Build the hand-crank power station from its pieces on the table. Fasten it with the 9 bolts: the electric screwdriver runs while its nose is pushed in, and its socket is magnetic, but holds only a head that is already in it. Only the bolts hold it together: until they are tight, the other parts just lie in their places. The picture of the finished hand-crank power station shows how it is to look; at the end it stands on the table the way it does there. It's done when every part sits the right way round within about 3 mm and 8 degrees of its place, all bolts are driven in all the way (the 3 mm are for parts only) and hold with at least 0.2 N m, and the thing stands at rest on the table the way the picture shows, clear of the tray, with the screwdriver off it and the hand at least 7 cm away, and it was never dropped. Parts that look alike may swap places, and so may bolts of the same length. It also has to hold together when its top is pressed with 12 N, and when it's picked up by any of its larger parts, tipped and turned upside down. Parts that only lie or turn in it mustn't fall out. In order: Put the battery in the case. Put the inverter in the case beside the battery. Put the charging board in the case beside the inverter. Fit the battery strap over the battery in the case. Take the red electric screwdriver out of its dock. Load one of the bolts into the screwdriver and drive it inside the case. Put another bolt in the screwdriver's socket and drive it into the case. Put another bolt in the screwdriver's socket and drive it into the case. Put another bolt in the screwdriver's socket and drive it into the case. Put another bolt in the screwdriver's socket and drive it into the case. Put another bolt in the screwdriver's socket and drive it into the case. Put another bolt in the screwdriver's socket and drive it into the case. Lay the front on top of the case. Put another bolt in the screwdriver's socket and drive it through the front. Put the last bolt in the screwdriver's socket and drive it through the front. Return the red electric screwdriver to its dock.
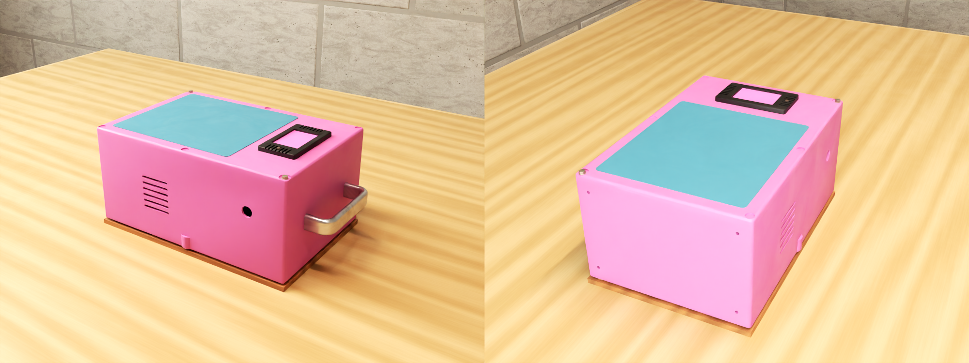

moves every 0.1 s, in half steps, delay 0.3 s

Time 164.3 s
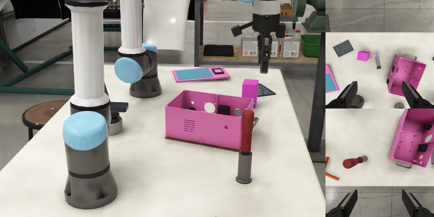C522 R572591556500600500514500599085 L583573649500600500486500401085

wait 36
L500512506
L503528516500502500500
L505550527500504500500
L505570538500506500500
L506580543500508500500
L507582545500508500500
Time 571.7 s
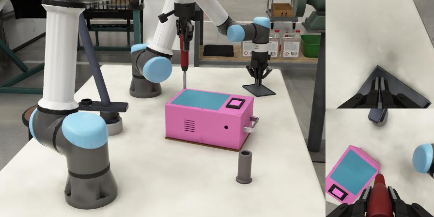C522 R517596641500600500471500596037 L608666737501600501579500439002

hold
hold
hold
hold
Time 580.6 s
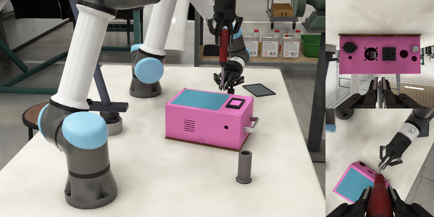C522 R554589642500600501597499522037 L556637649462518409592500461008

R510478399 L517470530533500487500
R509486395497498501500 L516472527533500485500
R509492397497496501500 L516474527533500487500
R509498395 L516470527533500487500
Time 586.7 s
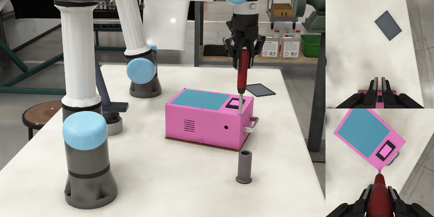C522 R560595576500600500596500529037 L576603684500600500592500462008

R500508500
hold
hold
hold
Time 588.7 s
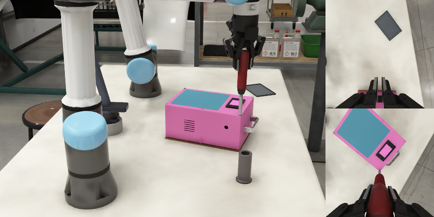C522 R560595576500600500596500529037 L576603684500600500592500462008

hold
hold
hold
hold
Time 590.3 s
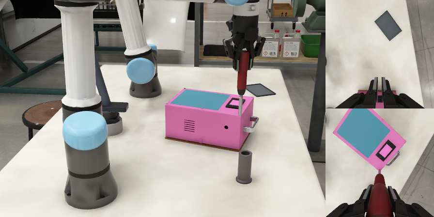C522 R560596576500600500595500530037 L576603684500600500592500462008

hold
hold
hold
hold
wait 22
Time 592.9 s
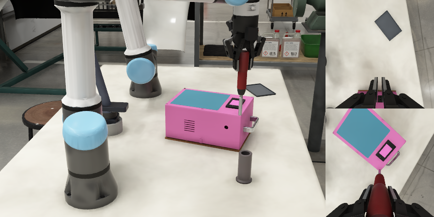C522 R560596576500600500596500529037 L576603684500600500592500462008

hold
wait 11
L500500500500500500540
R500496500 L500500500500500500540
R500478500 L500500500500500500540
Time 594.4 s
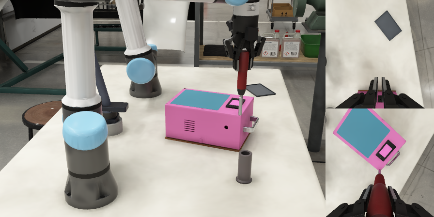C522 R560596576500600500596500529037 L576603684500600500592500462008

R499470485 L500500500500500500522
R497466463
R495482438
R494504419
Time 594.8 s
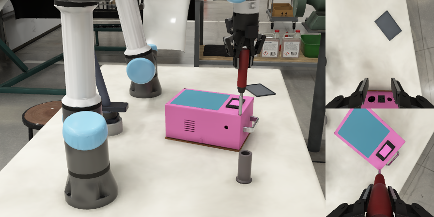C522 R560592575500600500596500529037 L576603684500600500592500462048

R494516408
R493520404
R494520402
R494518406
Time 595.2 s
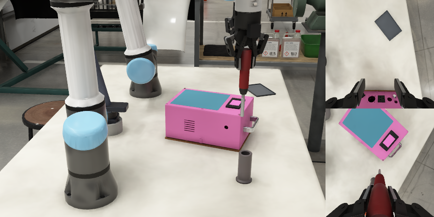C522 R559592558500600501596500529037 L576603684500600500592500462060

R493518414
R494518425
R497520450
R499522474
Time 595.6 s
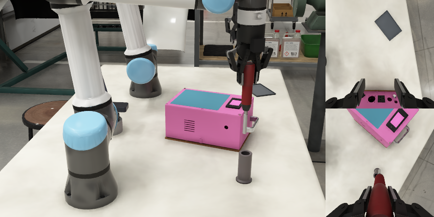C522 R558596537500600501596500529037 L576603684500600500592500462060

R499518491
R500506500
hold
hold
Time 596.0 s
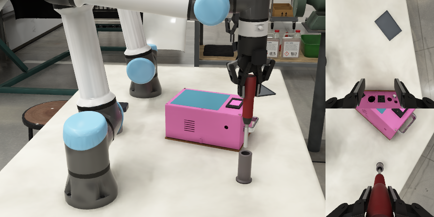C522 R558601530500600500596500529037 L576603684500600500592500462060

R500498500
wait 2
R500504500
R501524503
R501544503
R502556501
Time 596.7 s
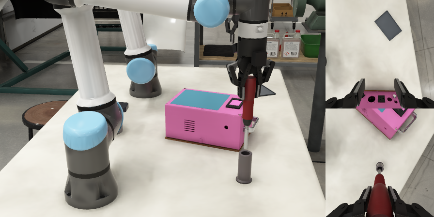C522 R557601530500600500596500529037 L576603684500600500592500462060

R500560500
R500562500
R500554500
R500540500
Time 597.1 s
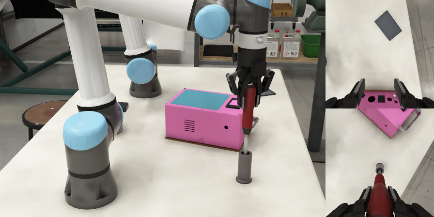C522 R558612531500600500596501529037 L576603684500600500592500462060

R500526500
R498518499
R500514500
R500512500
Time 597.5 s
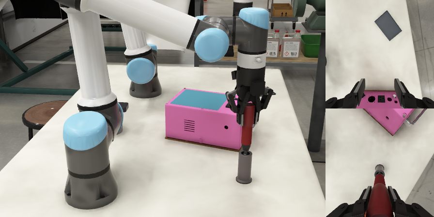C522 R558623531500600500596500529037 L576603684500600500592500462060

R500510500
hold
hold
hold
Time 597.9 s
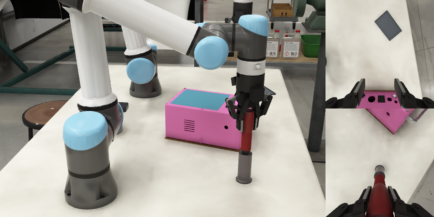C522 R558626530500600500596500529037 L576603684500600500592500462060

hold
R500504500500500500524
hold
hold
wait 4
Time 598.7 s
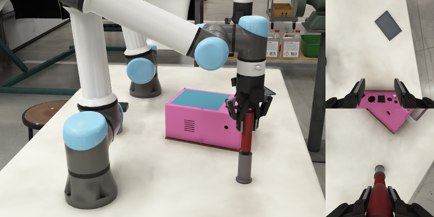C522 R558627530499600500596501529058 L576603684500600500592500462060

hold
R500498500
R499480502
R499458502
R500442500
R501436498
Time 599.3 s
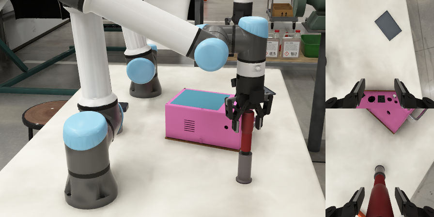C522 R558627530499600500596501529062 L576603684500600500592500462060

R500444500
R500458500
R500480500
hold
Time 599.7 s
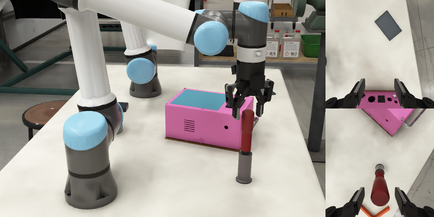C522 R558614530500600500596500529062 L576603684500600500592500462060

R500500500
hold
hold
hold
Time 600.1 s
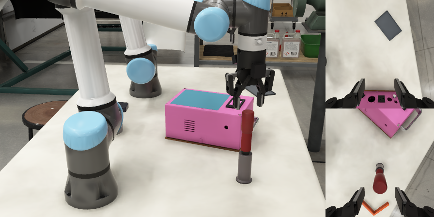C522 R558610531500600500596500529062 L576603684500600500592500462060

hold
hold
hold
hold
